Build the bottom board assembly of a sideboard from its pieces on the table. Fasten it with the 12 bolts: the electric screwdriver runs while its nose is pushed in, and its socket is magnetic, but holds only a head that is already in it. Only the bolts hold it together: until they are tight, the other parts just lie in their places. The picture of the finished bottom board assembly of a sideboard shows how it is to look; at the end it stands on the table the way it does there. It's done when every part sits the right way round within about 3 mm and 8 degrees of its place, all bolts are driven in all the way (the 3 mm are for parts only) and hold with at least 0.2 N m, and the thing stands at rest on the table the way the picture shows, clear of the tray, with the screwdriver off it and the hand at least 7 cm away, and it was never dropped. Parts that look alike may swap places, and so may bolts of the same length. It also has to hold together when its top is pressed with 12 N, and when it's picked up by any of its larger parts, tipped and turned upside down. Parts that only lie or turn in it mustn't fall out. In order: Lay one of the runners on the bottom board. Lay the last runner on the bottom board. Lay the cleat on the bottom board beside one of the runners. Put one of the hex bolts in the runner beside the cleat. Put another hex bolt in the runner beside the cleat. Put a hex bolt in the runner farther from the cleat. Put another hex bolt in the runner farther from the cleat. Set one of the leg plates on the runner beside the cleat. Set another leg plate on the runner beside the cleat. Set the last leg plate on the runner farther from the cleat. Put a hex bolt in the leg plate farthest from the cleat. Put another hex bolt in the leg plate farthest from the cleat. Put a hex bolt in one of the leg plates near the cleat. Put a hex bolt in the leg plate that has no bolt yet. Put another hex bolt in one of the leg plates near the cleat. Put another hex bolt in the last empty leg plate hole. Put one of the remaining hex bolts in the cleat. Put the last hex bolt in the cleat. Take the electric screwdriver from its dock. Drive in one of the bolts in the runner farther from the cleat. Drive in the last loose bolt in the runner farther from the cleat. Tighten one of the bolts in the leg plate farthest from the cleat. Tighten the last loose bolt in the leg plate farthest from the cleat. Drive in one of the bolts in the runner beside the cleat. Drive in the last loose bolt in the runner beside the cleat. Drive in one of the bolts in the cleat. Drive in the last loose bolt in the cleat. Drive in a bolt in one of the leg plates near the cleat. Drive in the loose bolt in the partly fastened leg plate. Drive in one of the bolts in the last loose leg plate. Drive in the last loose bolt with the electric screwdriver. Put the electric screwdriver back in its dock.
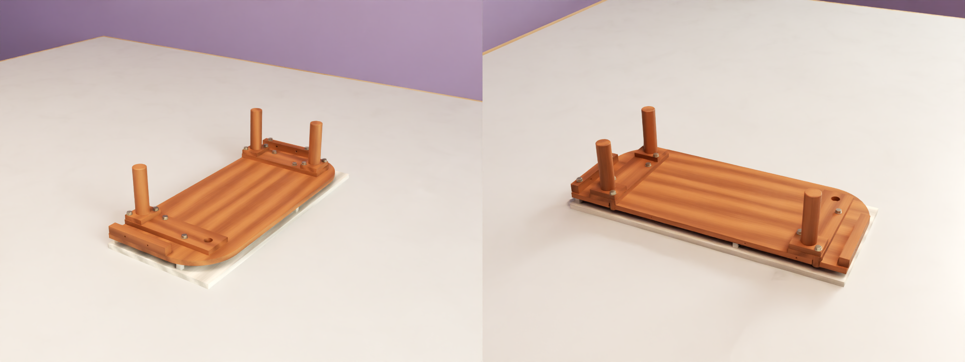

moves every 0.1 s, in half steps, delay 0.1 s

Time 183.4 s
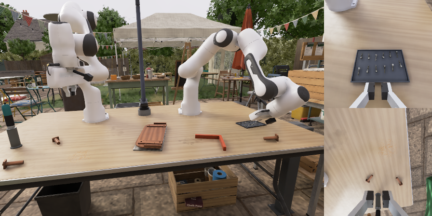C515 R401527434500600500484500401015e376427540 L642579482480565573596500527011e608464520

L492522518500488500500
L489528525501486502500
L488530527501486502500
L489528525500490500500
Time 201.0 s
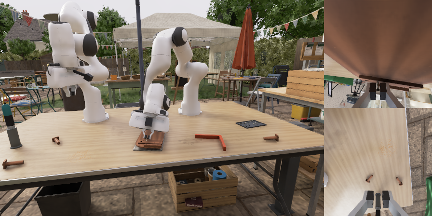C515 R401527434500600500484500401015e376427540 L481584439480583449598515487006e516460518

hold
hold
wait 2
L501498502
L502492503
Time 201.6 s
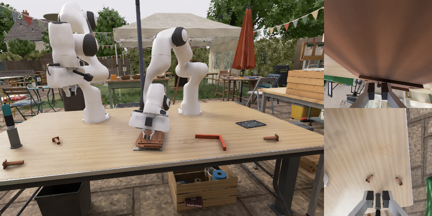C515 R401527434500600500484500401015e376427540 L481584439480583449598515487011e516460518

L503484505
L503474505
L504464507
L513456502
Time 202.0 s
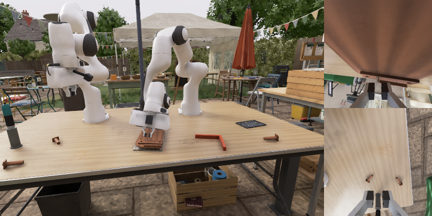C515 R401527434500600500484500401015e376427540 L482581440480583448598515487011e517457520

L524450493
L546452483
L562458476
L581470473
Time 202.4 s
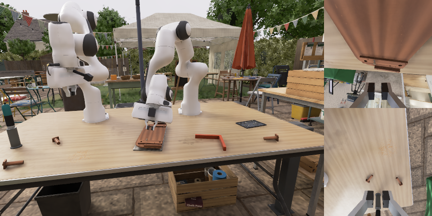C515 R401527434500600500484500401015e376427540 L487571439480583448598515487011e524450523

L590476472
L598482479
L601484487
L604486492
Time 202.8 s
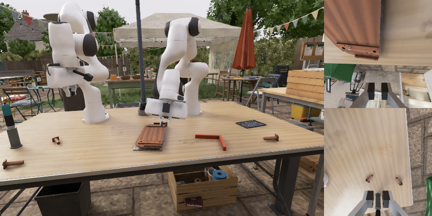C515 R401527434500600500484500401015e376427540 L505565434481583448598515487011e538445521

L606486498
L608488504
L607490511
L606494516503498501500
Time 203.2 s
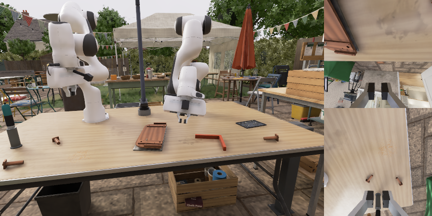C515 R401527434500600500484500401015e376427540 L526562433481583448598515487011e554441522

L603496520504496503500
L598498523506486503500
L595500527511474503500
L587500529515462503500
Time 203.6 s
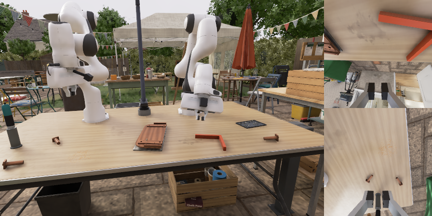C515 R401527434500600500484500401015e376427540 L548561438483584449599515493011e568439526

L583500529521450504500
L575500527524442505500
L570502527525438507500
L564502528525438511500
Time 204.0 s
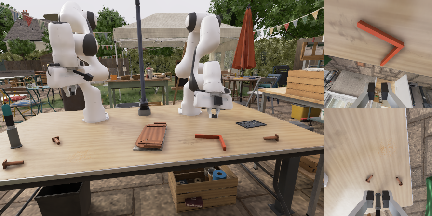C515 R401527434500600500484500401015e376427540 L565561443496590457595518528011e569435533

L562500529525438511500
L561500530524438514500
L559504531521438518500
L561506535519438521500
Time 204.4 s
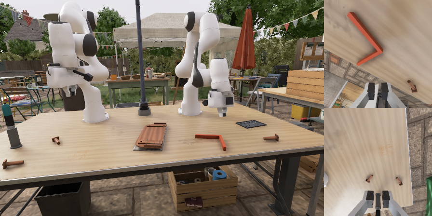C515 R401527434500600500484500401015e376427540 L578562449503596473571517569011e568433538

L559506536517438522500
L560504537514438524500
L558506538512438525500
L557506539508438527500
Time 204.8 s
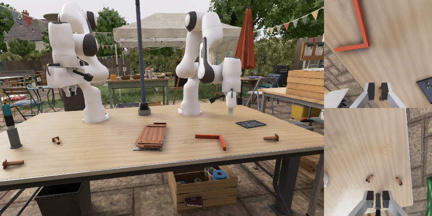C515 R401527434500600500484500401015e376427540 L591563457496599484530516594011e570432541

L552508540507438528500
L553508541502438529500
L551510542500440528500
L551510542495440528500
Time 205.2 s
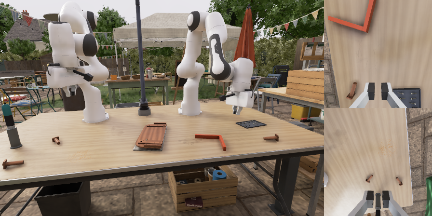C515 R401527434500600500484500401015e376427540 L602565465482597483482513597011e573432542

L551512542493438529500
L551512545491438528500
L550512548487438526500
L547512547483438523500
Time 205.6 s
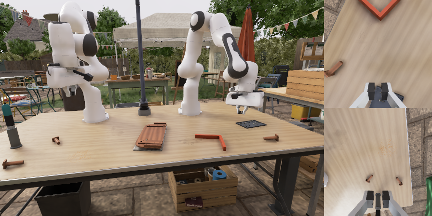C515 R401527434500600500484500401015e376427540 L613567475473591468439510579011e577432544

L544514546482438521500
L544516549480438521500
L540518551478438517500
L540520558476438514500
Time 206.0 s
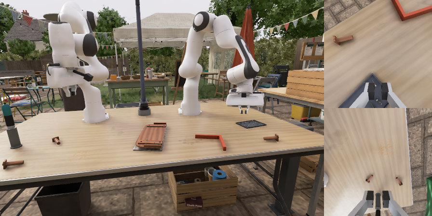C515 R401527434500600500484500401015e376427540 L622570485479581445410506543011e582433547

L537522562476440511500
L536526569477446508500e538508522
L531530572481456506500
L526528566486468503500
